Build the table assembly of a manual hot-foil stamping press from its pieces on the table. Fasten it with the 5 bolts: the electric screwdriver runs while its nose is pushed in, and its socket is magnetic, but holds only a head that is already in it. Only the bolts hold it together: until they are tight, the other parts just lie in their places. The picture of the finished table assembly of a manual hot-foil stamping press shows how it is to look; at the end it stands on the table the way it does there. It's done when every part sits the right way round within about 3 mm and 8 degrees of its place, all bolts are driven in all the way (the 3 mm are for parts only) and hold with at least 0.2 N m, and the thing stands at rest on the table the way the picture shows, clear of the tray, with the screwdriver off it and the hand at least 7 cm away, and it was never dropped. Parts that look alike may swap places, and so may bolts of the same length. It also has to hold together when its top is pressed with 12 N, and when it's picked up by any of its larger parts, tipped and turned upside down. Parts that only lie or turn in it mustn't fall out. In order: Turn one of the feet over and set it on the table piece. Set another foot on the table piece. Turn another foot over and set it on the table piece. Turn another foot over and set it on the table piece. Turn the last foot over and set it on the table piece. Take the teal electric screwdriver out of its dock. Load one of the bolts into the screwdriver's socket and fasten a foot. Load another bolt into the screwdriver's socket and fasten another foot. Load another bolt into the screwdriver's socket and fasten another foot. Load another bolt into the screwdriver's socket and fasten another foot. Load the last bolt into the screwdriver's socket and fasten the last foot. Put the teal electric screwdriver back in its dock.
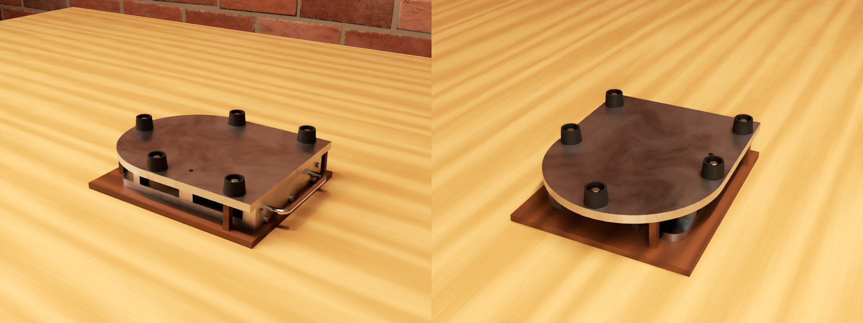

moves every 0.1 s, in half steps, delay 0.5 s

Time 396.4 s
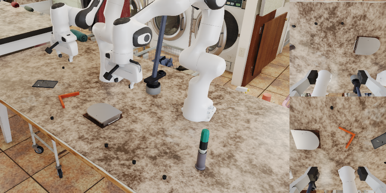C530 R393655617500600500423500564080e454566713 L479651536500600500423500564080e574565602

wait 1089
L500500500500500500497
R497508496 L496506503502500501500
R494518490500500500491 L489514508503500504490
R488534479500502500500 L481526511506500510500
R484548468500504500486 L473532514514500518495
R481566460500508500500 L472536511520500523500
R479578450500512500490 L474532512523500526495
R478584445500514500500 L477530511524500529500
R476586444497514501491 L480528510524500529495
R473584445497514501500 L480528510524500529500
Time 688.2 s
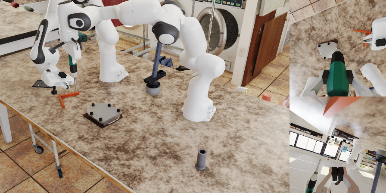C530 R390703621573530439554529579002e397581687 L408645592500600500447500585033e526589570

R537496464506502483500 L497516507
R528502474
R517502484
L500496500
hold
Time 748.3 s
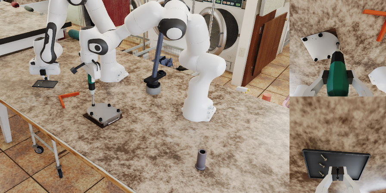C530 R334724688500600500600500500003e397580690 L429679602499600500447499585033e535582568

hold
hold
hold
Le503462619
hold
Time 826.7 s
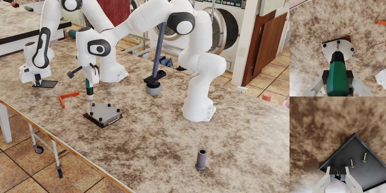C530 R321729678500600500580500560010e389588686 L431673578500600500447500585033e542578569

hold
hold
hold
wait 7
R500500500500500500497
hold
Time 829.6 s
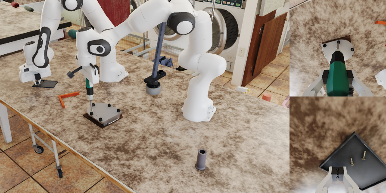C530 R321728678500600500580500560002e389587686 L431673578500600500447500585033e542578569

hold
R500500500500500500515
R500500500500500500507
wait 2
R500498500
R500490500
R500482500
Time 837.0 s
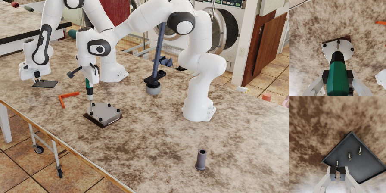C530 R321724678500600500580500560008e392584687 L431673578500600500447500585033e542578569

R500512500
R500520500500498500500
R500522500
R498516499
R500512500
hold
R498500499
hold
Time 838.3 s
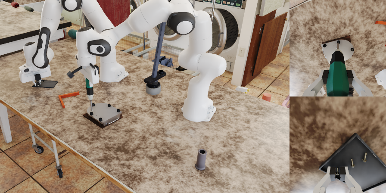C530 R321729678500600500579500561008e389588685 L431673578500600500447500585033e542578569

hold
hold
hold
hold
hold
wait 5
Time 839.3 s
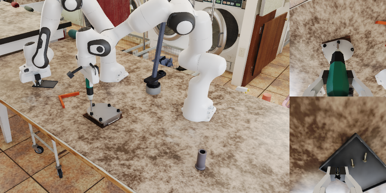C530 R321729678500600500579500561008e389588685 L431673578500600500447500585033e542578569

hold
hold
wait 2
R501500498
R504500497
hold
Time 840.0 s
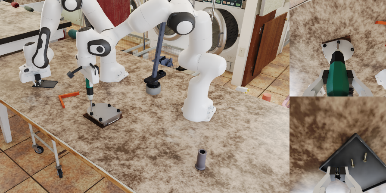C530 R321729678500600500579500561008e389588685 L431673578500600500447500585033e542578569

hold
hold
hold
hold
hold
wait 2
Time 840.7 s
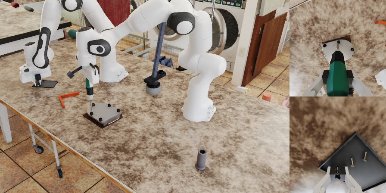C530 R321729678500600500579500561008e389587685 L431673578500600500447500585033e542578569

hold
hold
hold
hold
hold
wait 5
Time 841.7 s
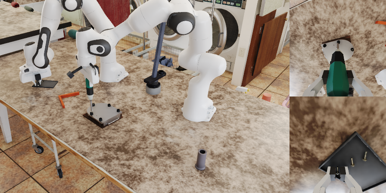C530 R321729678500600500579500561008e389587685 L431673578500600500447500585033e542578569

hold
hold
hold
hold
hold
hold
hold
R498502499
R497502501
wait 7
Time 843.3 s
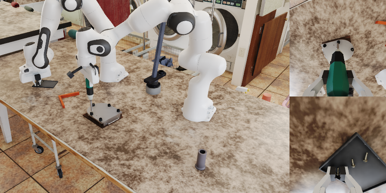C530 R321729678500600500579500561008e389588685 L431673578500600500447500585033e542578569

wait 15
R500500500500500500497
hold
hold
R500500500500500500509
R500500500500500500497
hold
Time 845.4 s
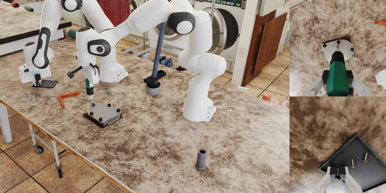C530 R321729678500600500579500561008e389588685 L431673578500600500447500585033e542578569

hold
R500500500500500500509
R500500500500500500497
hold
hold
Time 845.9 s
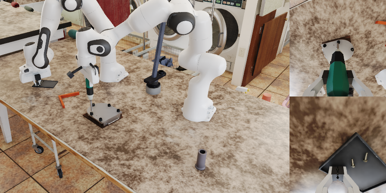C530 R321729678500600500579500561002e389588685 L431673578500600500447500585033e542578569

R500500500500500500509
R500500500500500500490
hold
R500500500500500500509
hold
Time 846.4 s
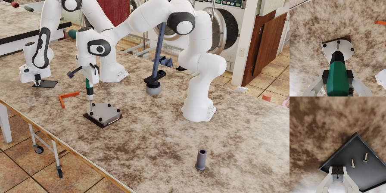C530 R321729678500600500579500561001e389588685 L431673578500600500447500585033e542578569

hold
R500500500500500500509
hold
R500502500
R500504500
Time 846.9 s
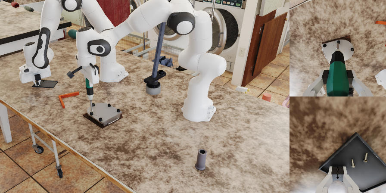C530 R321729678500600500579500561002e389588685 L431673578500600500447500585033e542578569

R500504500
R500504500
hold
R500502500
R500498500
R501492498
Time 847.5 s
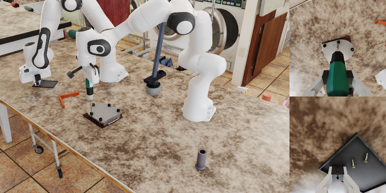C530 R321729678500600500579500561003e388588685 L431673578500600500447500585033e542578569

R503486499
R501482498
R500482500
R500484500
R499488502
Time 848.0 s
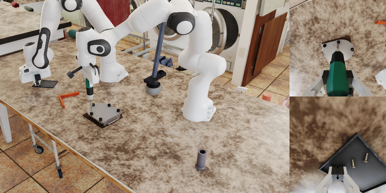C530 R321729678500600500579500561003e389588685 L431673578500600500447500585033e542578569

hold
R500498500
hold
hold
hold
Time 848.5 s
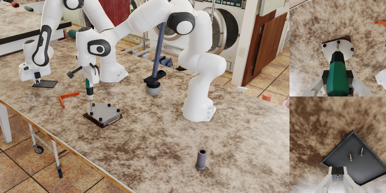C530 R321725678500600500579500561003e392585686 L431673578500600500447500585033e542578569

hold
hold
hold
hold
hold
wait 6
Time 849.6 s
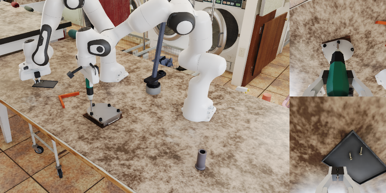C530 R321724678500600500579500561003e392585686 L431673578500600500447500585033e542578569

hold
hold
hold
hold
hold
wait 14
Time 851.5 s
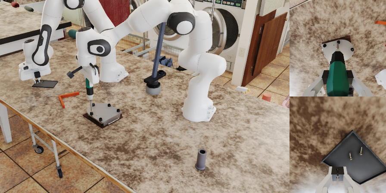C530 R321724678500600500579500561003e392585686 L431673578500600500447500585033e542578569

hold
hold
hold
hold
hold
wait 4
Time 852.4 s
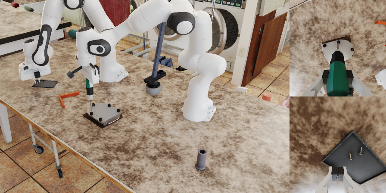C530 R321724678500600500579500561003e392585686 L431673578500600500447500585033e542578569

hold
hold
hold
hold
hold
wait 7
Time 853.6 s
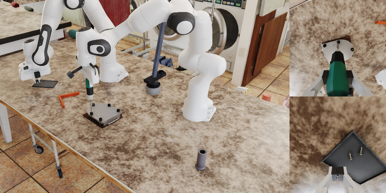C530 R321724678500600500579500561003e392585686 L431673578500600500447500585033e542578569

hold
hold
hold
hold
hold
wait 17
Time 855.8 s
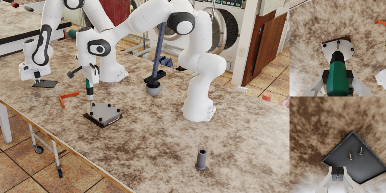C530 R321724678500600500579500561003e392585686 L431673578500600500447500585033e542578569

hold
hold
hold
hold
hold
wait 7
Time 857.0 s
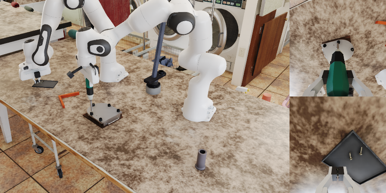C530 R321724678500600500579500561003e392585686 L431673578500600500447500585033e542578569

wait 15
L497500501
L496502505
L496504505
L496504503
hold
L501502503
L502502501
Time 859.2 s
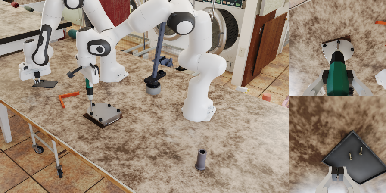C530 R321724678500600500579500561003e392585686 L431674578500600500447500585033e541579569

L500502500
hold
hold
hold
hold
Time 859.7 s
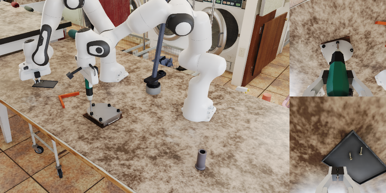C530 R321724678500600500579500561003e392585686 L430675579500600500447500585033e541579569

hold
hold
hold
hold
hold
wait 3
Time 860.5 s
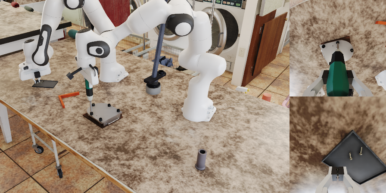C530 R321724678500600500579500561003e392585686 L430675579500600500447500585033e541579568

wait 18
L501500498
L502504496
L502506496
L501504498
hold
L500500500
hold
hold
L503498499
hold
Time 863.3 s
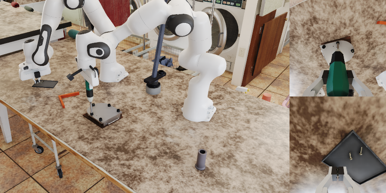C530 R321724678500600500579500561003e392585686 L431677578500600500447500585033e540579568

hold
L499498502
hold
hold
hold
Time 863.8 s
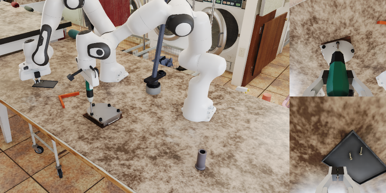C530 R321724678500600500579500561003e392585686 L431677578500600500447500585033e541579568

hold
hold
hold
hold
hold
hold
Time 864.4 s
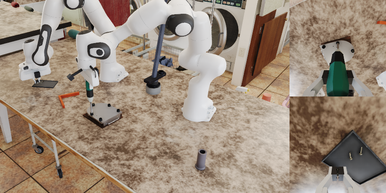C530 R321724678500600500579500561003e392585686 L431677578500600500447500585033e541579568

hold
hold
hold
hold
hold
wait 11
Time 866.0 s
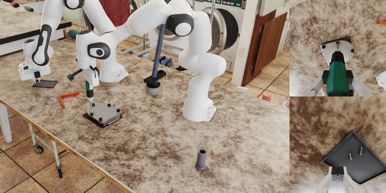C530 R321724678500600500579500561003e392585686 L431677578500600500447500585033e541579568

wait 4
L500502500
L500508500
L500510500
L501510498
hold
hold
hold
L500508500
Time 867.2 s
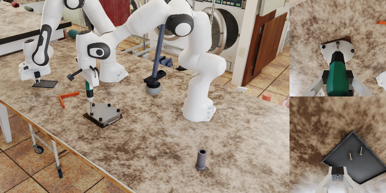C530 R321724678500600500579500561003e392585686 L431677579500600499447501585033e540580568

hold
hold
L501508498
hold
hold
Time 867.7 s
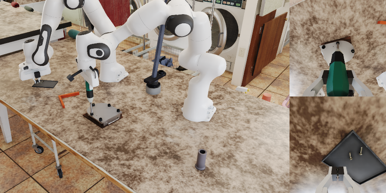C530 R321724678500600500579500561003e392585686 L431678578500600500447500585033e540580568

L503508499
hold
L501508498
hold
hold
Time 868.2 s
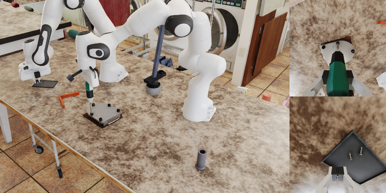C530 R321724678500600500579500561003e392585686 L431678578500600499447501585033e540580568

hold
L501508498
hold
hold
L503508499
